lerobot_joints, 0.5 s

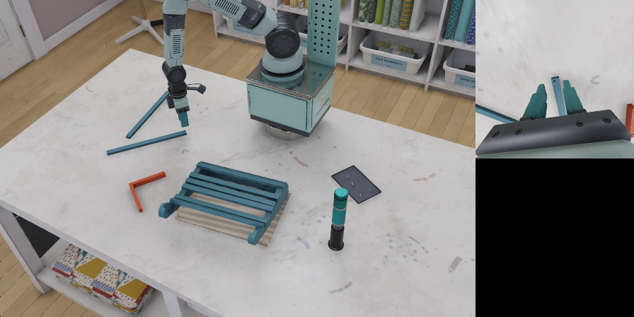R joints 57 47 4 124 -17 10 4, 226 -336 66, 0 0 -100, 66 75 0, 33. Camera 1338 677 1272, -59 -41 -69, -51 85 -7
{"j1.pos": 57.2, "j2.pos": 46.8, "j3.pos": 4.1, "j4.pos": 124.2, "j5.pos": -17.4, "j6.pos": 9.8, "j7.pos": 4.1, "grip.pos": 35}

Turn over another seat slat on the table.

{"j1.pos": 55.3, "j2.pos": 53.2, "j3.pos": 2.0, "j4.pos": 122.2, "j5.pos": -17.5, "j6.pos": 5.1, "j7.pos": 4.6, "grip.pos": 34}
